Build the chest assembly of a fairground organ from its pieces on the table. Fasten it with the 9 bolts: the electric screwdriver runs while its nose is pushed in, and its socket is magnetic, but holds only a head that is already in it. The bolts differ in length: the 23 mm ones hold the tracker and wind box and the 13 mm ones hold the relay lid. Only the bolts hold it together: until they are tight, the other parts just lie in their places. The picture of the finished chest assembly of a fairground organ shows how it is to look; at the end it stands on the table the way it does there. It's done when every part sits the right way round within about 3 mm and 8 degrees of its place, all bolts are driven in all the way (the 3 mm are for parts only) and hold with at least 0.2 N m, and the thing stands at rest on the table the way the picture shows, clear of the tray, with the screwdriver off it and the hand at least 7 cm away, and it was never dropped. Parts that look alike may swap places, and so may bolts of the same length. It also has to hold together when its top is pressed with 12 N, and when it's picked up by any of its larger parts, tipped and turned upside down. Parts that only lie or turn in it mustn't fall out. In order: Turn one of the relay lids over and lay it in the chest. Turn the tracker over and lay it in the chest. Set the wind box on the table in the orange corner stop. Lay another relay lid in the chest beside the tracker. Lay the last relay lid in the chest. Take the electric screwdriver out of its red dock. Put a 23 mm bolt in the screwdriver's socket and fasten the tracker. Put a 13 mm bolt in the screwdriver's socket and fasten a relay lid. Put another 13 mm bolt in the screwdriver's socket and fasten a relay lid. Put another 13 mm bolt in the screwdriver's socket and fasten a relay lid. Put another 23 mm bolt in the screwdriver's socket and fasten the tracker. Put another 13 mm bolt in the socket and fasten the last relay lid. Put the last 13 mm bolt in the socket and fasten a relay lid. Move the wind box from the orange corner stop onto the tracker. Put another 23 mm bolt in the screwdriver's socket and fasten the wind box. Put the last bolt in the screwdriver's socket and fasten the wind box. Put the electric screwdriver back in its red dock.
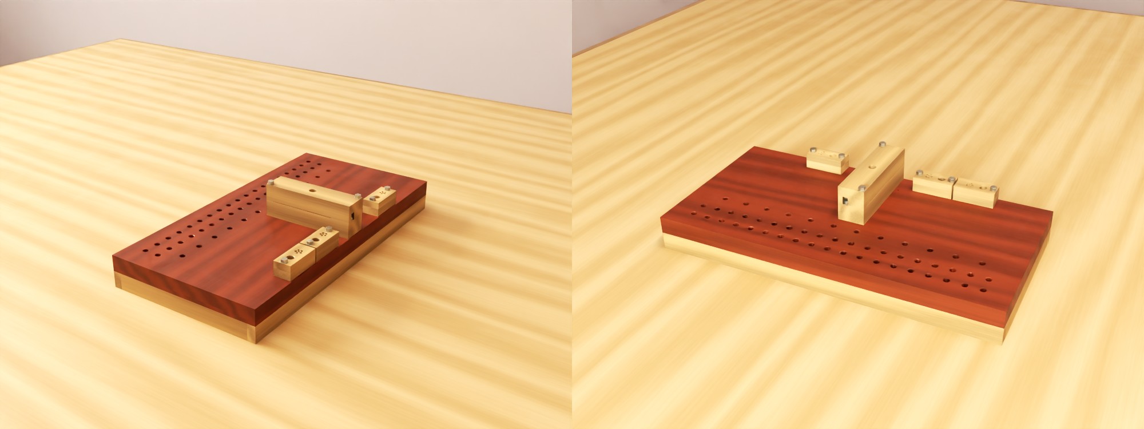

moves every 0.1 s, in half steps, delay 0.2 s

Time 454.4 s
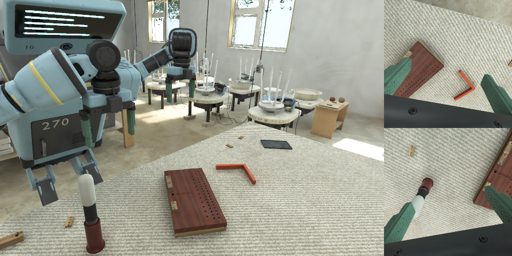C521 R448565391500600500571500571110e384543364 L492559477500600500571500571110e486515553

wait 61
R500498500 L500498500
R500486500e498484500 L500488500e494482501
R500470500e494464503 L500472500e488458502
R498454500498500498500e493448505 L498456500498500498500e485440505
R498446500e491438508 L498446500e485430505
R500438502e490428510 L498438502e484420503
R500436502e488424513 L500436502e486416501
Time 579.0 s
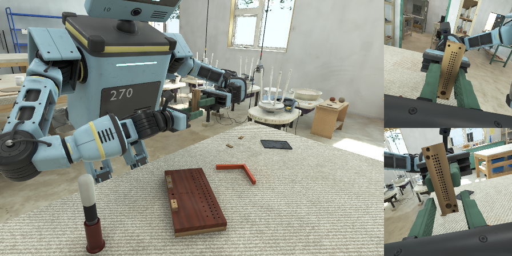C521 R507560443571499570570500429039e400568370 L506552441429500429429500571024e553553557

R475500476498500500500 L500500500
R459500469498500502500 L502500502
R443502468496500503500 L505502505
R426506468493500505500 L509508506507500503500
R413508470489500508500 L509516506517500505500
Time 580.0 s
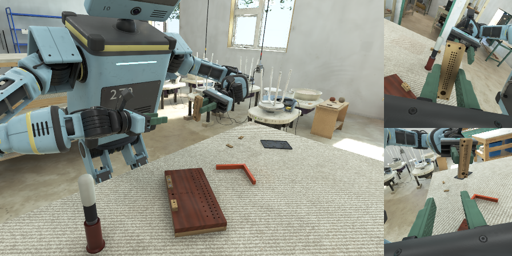C521 R475563428570516569571498429039e366556368 L507559441430515430429475566024e555548557

R398520459481498516500 L491552475563480512500e524444444
R401522454479498516500 L491550475563478510500
R404524445477498519500 L491548475563474510500
R408526436477498519500 L491550475561470510500
R411528432475498519500 L491552475559466509500
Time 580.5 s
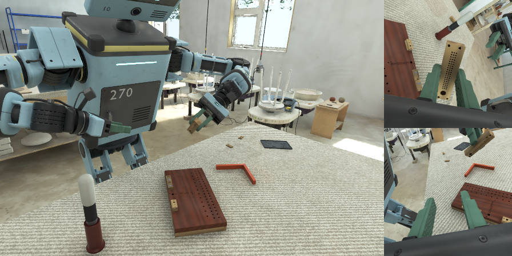C521 R448568416566539565572495430039e339533375 L505573435437546438427437527024e561535543

R416532427474496521500e467434541 L493550475558464507500
R420534424474496523500 L493548477556462503500
R427536419472498524500 L493550477555458501500
R436540411470498524500 L491548477553456502500e467428394
R441546406472496526500 L492550479551452498500e459444396
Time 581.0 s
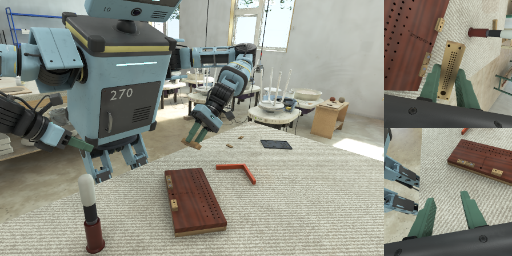C521 R425576397554565554574493434039e328511387 L502587428451573452433434467024e562518520

R444550403472496526540 L494550479546450497500e462474408
R451552404472496524540 L494548479544448495500
R459554404474496523540 L492546479543448492500
R462552401474496523540 L493542477540446488500e444494413
R464554401474496523540 L492548479538444486500e453524426
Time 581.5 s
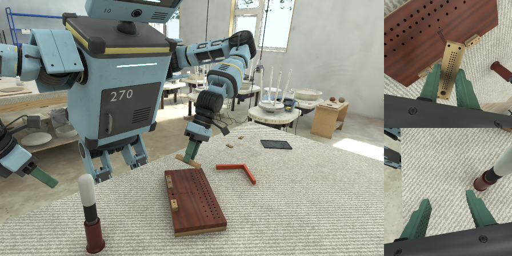C521 R411589372536586535578493438062e329510387 L501600422471591471459461417024e552506494

R468556400476498523500 L494548479534444485500
R473558403478498521500 L494548479529446484500
R473560403478496521500 L495544483523454483500
R471558402478496521500 L497536486517464484500
R472554410479496518500 L500528492510476490500
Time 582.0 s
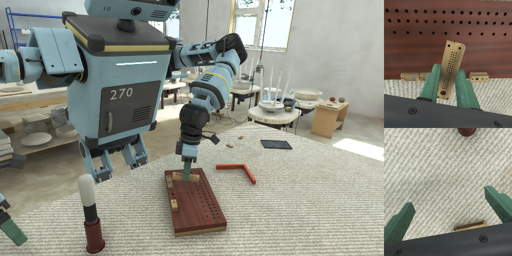C521 R402604345516597516581496442109e334522379 L499613416493600494504494400024e538510472

R474550421481498516500 L499520496505488495500
R482538440486498513500 L500510498502496498500
R488524462491498508500 L500504500500498500500
R496512478
R500504492496500503500
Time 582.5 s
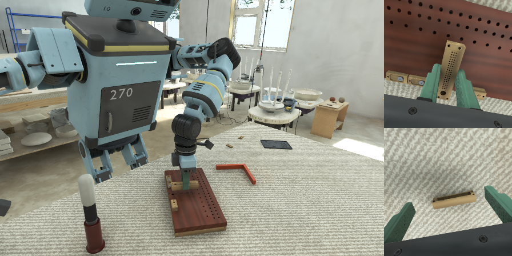C521 R395616325501600502583500444109e341537375 L499618415500600500519500402024e530514465

R502502498
R500500500500500500500
hold
R500500500
hold
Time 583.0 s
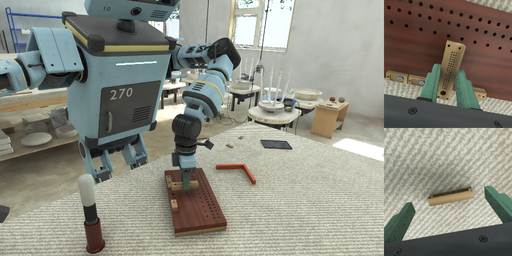C521 R395617323500600500583500444109e342539374 L499618415500600500520500402024e530514465

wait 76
L498502498
L493508497
L489514498
L489518498500498500500e497520494
L494516499
L498512500e507522503
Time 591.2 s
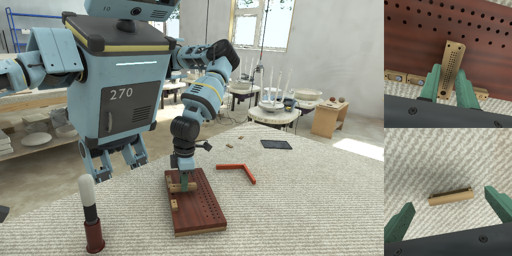C521 R395617323500600500583500444109e342539374 L497621414500600500520500402024e529515464

L500510500
L500510500
L500506500
L500504500
L498502500
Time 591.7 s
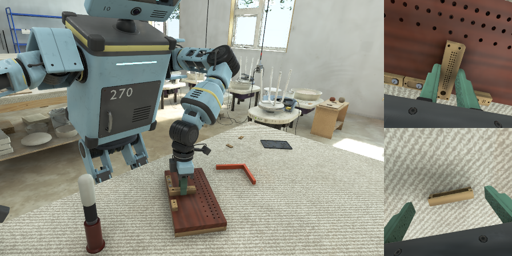C521 R395617323500600500583500444109e342539374 L497624414500600500520500402024e530520464

L496502501
hold
L499500496
L502500498
L504498499
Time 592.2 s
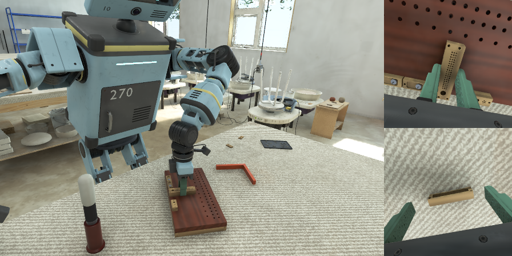C521 R395617323500600500583500444109e342539374 L497624414500600500520500402024e530520464

L502498502
L498500502
hold
L498502498
L500504498502498500500
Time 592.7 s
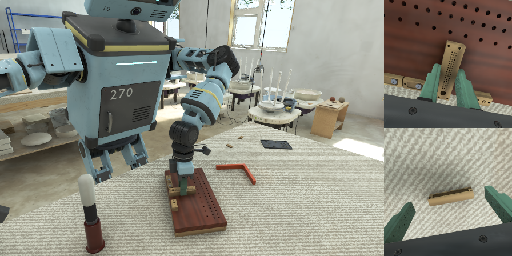C521 R395617323500600500583500444109e342539374 L497624414500600500520500402024e530520464

L502504498500494500500
R497508494 L502506500
R493518487 L503506504
R490532482 L500506502500500500500
R488542478 L498506502502508500500
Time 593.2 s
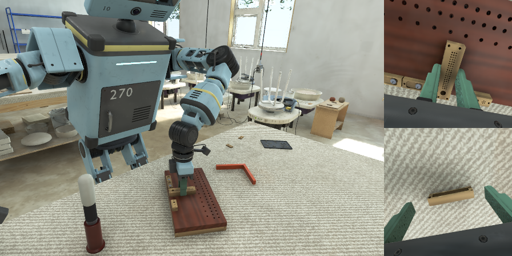C521 R394619322500600500583500444109e343541374 L497624414500600500521500402024e530520464

R491546483 L498506500
R496544493e511516496 L500506500500506502500
R498540498 L500506500500500502500
R500532498 L502506502500494500500
R502522500
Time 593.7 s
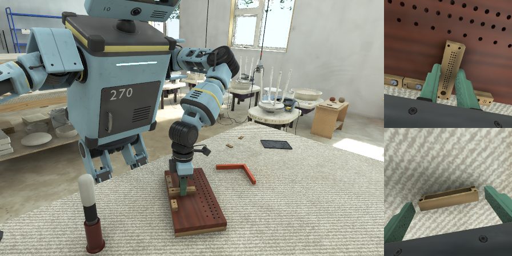C521 R392629318500600500583500444109e346546373 L497624414500600500518500402024e530521464

R500514500 L500504502500498500500
L500504502500500500500
hold
hold
hold
hold
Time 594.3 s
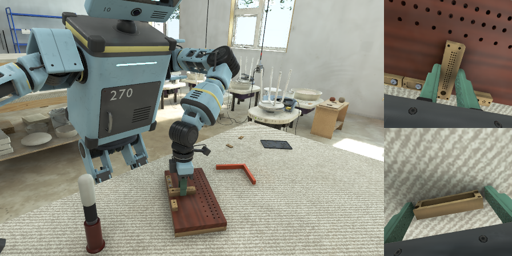C521 R392633318500600500583500444109e347548373 L497624414500600500520500402024e530521464

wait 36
R500502500500502500460
R500502500500502500460
R502502500500500500460
R500502500500500500460
R500502500500500500490
R500502500500500500490
R500502500500500500490
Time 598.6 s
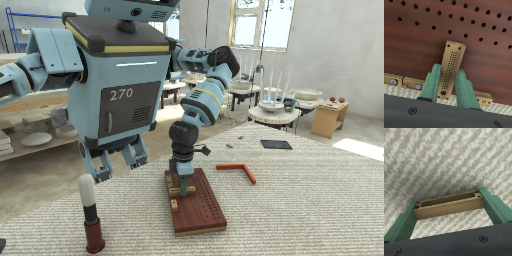C521 R392633318500600500583500444091e347548373 L497624414500600500520500402024e530521464

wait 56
R500500500 L500504502500500500515
R500496500 L500504502500500500513
R500486500 L500502500
R500470502
R502458512502504498500 L500498500
R510452533504512497500 L500494500
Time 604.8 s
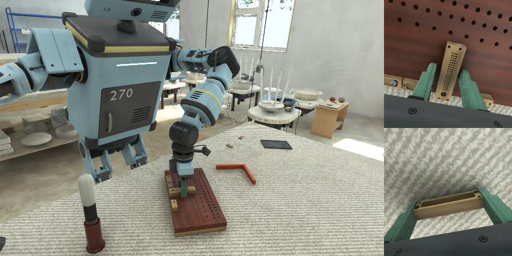C521 R392630319500600500583500444091e346546373 L497625414500600500520500402037e530521464

R519450553506520497500 L500484500
R526448572507528495500 L500470500
R533450585509536494500 L503458504500504502514
R536450591511540494500 L506446511497510505500
R539452594513540493500 L508438521491518508500
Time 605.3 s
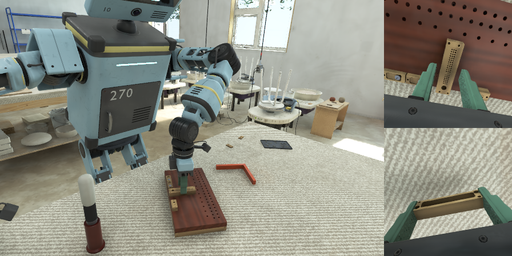C521 R397617334504600504569500428091e338534376 L497618414499600500519500402045e532517465

R541452596513542493500 L514428532484530511500
R543452594515546495500 L521420543478542514500
R544450591517550495500 L526416548477546517500
R550452588519552494500 L526414552472548516500e568468619
R556454587522554496500 L526416552470548514500
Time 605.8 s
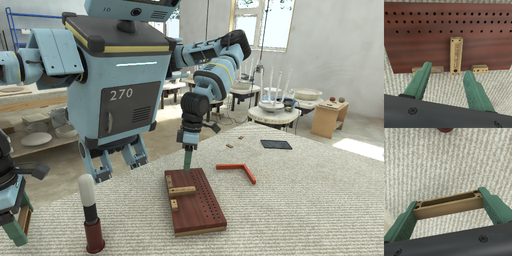C521 R407605357512599512538506408091e334525379 L500601422489599488494487401051e543506479

R560456586524558497500 L524416550470548512500
R565460583524560499500 L526414550467546508500
R568468578529562501500 L526418552465544507500e530512635
R570470574531562502500 L525426546469538506500
R570472568531562504500 L519438537472530503500
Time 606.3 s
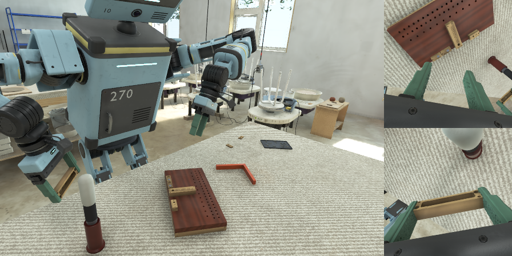C521 R423593380523595522487526404091e335524378 L507577436469590469456457421051e558503514

R571476561534560506500e542560475 L513460524480522502500
R573482559536560507500 L509478513490514502500
R578484554536558509500 L505490505496506501500
R581488551536558509500
R585488549539556511500
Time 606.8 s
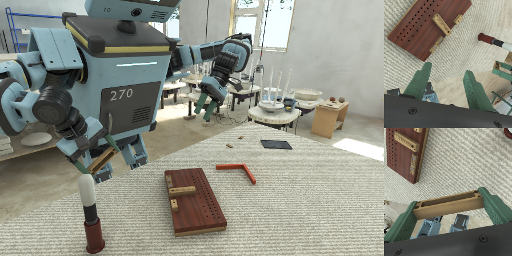C521 R442587398535587534438549438091e344540372 L511565444459582460442443442051e560507537

R585488549541556512500
R587488548542554514500
R591486549542552514500
R592488551544550516500
R592488551544548518500
